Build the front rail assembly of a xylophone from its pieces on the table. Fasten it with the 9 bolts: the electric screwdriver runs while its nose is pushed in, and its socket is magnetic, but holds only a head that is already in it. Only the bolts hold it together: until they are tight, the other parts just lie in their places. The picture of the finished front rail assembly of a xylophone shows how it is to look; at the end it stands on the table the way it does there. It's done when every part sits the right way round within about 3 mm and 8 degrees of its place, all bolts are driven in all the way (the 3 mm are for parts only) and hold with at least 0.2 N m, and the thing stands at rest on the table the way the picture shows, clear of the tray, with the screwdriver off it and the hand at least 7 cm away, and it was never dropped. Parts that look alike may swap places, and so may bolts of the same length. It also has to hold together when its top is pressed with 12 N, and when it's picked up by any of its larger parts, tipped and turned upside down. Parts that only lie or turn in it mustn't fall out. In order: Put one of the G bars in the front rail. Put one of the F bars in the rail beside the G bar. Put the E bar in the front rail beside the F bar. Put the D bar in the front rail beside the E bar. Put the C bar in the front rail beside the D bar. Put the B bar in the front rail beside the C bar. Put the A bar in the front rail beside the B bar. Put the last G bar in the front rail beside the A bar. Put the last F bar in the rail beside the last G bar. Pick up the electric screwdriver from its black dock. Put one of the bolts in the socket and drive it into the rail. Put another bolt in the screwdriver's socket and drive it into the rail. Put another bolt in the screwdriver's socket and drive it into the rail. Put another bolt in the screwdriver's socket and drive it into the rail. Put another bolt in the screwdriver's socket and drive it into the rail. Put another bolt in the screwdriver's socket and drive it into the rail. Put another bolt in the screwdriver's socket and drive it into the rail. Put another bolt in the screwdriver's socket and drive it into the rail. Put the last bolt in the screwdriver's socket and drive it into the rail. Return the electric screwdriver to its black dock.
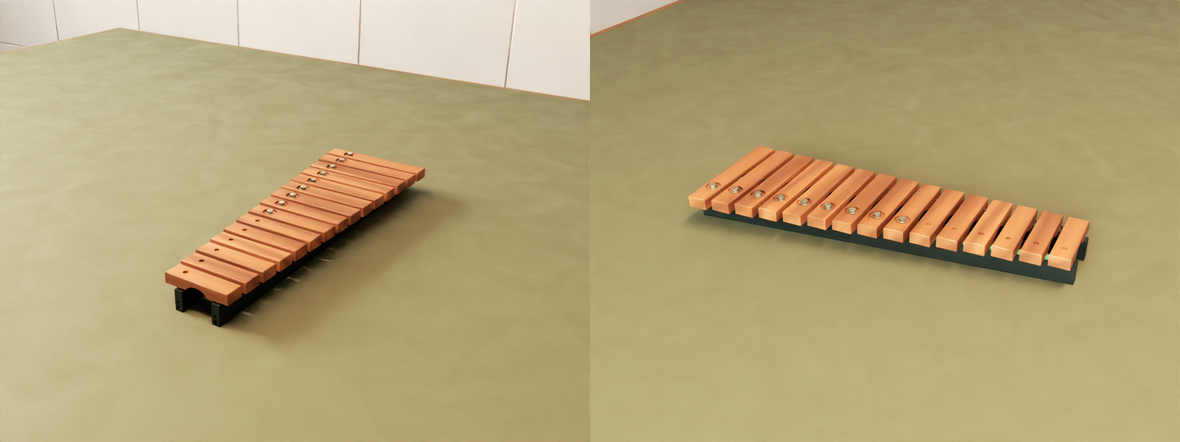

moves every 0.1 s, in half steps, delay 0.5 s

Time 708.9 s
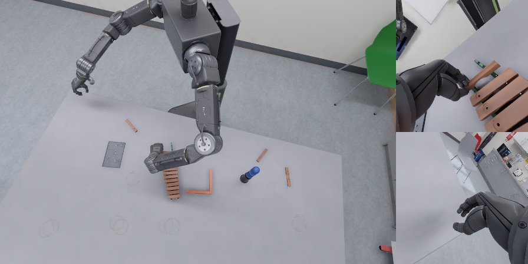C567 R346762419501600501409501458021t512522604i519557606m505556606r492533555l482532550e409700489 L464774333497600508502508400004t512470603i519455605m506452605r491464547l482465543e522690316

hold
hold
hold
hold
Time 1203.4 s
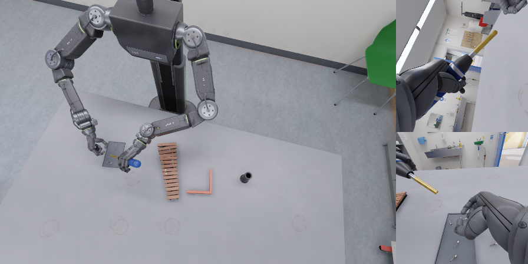C567 R393762333568571480469504405004t514527591i515551592m505536562r492534555l483533550e343703426 L429742303494566425579549536000t514452600i518441604m504466603r490451602l477452591e523707366

R458494579505470534500 L436522558510494506500e434522523
R454502561503470534500 L445518549508494506500
R450510540503468534500 L461512535507496504500
R443518521503470534500
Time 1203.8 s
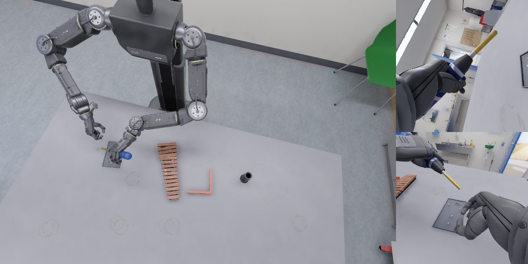C567 R388758353555583490482500402004t514527591i515551592m505536562r492534555l483533550e335695440 L416746314495570429576549543000t514452600i518441604m504466603r490451602l477452591e511713368

R438524499505470534500
R433530482503470534500
R430536468503470536500e505502453
R425542457503472536500
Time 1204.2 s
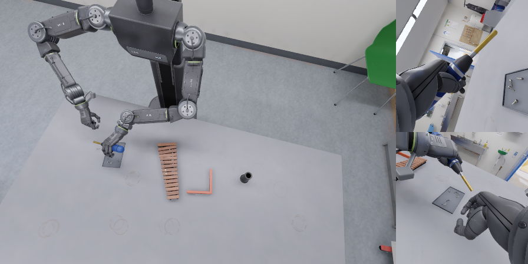C567 R380758366541591498498499400004t514527591i515551592m505536562r492534555l483533550e330684448 L406750322495573432573550548000t514452600i518441604m504466603r490451602l477452591e500717372

R433540455502476532500
R444532461501480527500
R464520474501486518500
R482508488
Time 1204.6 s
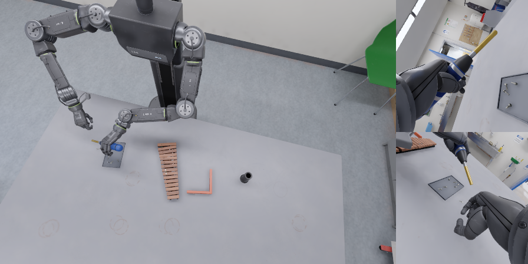C567 R367763366519598506518503402004t514527591i515551592m505536562r492534555l483533550e329681446 L403752324494574433572549549000t514452600i518441604m504466603r490451602l477452591e497718373

hold
hold
Lm501504498
hold
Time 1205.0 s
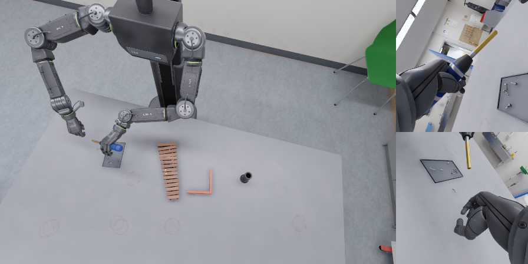C567 R355770359500600509531508405004t514527591i515551592m505536562r492534555l483533550e331683438 L403752324494574433572549549000t514452600i518441604m504466603r490451602l477452591e498718373

hold
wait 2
R502498501
hold
hold
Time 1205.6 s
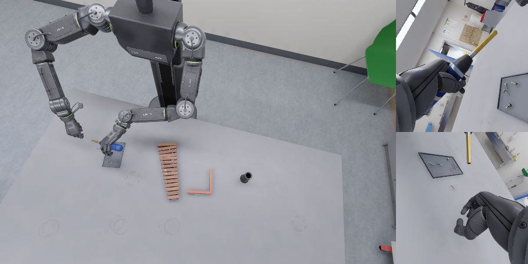C567 R354771358497600509532509406004t514527591i515551592m505536562r492534555l483533550e331684436 L403752324494574433572549549000t514452600i518441604m504466603r490451602l477452591e498718373

B499498504
B498494515
B496488528
B495481541
B494476552
B493472562
B492469569
B491467574
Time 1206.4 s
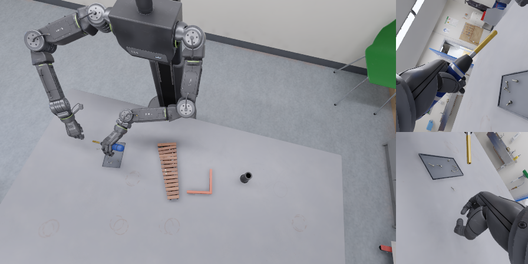C567 R355771356497600509535510407004t514527591i515551592m505536562r492534555l483533550e331684434 L406751324496574433570549551000t514452600i518441604m504466603r490451602l477452591e498718375

B491466577
B491466577
B492467574
B492469569
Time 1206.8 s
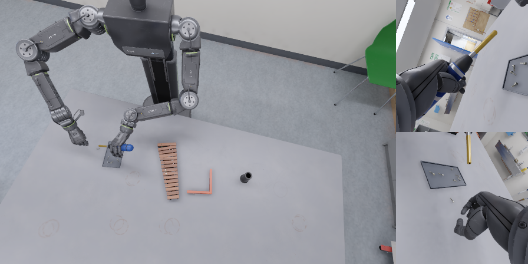C567 R363771345496600508550509414004t514527591i515551592m505536562r492534555l483533550e327684420 L418752322507574434561549562000t514452600i518441604m504466603r490451602l477452591e501718386

B493472562
B494476552
L501496504 B495482541
B496488528
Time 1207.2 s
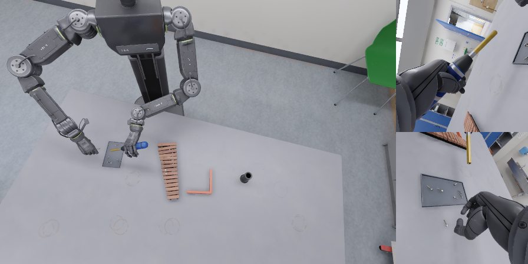C567 R377771333494600507568509427004t514527591i515551592m505536562r492534555l483533550e325684398 L436751323522574437545549574000t514452600i518441604m504466603r490451602l477452591e502718404

R503498503498500500500 B498494515
hold
hold
R501498504
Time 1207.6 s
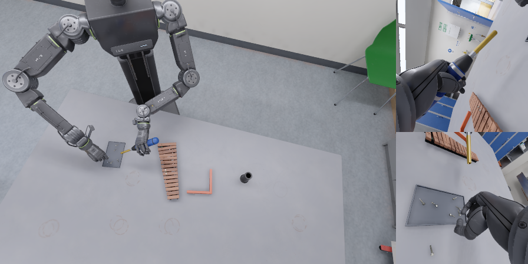C567 R388771326493600506578509439004t514527591i515551592m505536562r492534555l483533550e327684379 L448751325532574441533549580000t514452600i518441604m504466603r490451602l477452591e500718418

hold
hold
hold
hold
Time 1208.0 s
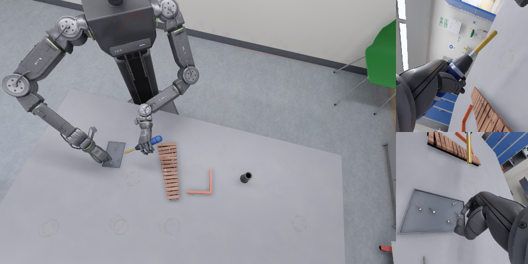C567 R392771325492600505582509443004t514527591i515551592m505536562r492534555l483533550e328684374 L452752327535574443529549582000t514452600i518441604m504466603r490451602l477452591e499718422

L501496504500500500500
hold
hold
hold
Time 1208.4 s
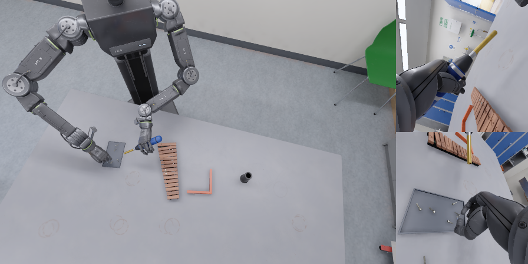C567 R392771325492600505582509443004t514527591i515551592m505536562r492534555l483533550e328684375 L452751327535574443529549582000t514452600i518441604m504466603r490451602l477452591e499718422

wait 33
R499512504
R495532505500498500500
R493548506
R491556504500498500500
R493550506
R497538505
R500522506
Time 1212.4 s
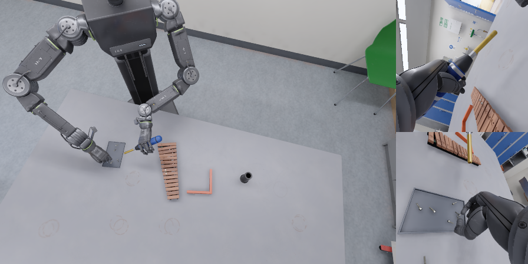C567 R392772325492600505582509443004t514527591i515551592m505536562r492534555l483533550e328684374 L452751327535574443529549582000t514452600i518441604m504466603r490451602l477452591e499718422

hold
hold
R499506504t500501499
Rt501504498i500498500m500500499r500500499
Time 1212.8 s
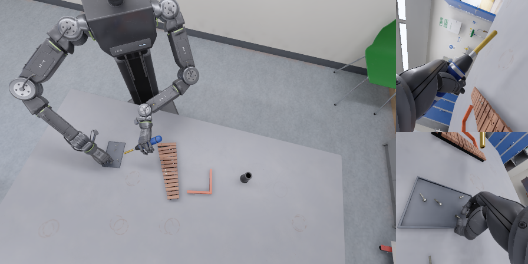C567 R391781325493600506582509444004t514527591i515551592m505536562r492534555l483533550e331688374 L452751327535574443529549582000t514452600i518441604m504466603r490451602l477452591e499719422

Rt501507497i501496499m500500497r500500497l500500498
Rt501507497i501495499
Rm500500497 Li499504499
R500498502500500500500t500504499i500497500m500500497r500500498l501500498
Ri500497500r500500498
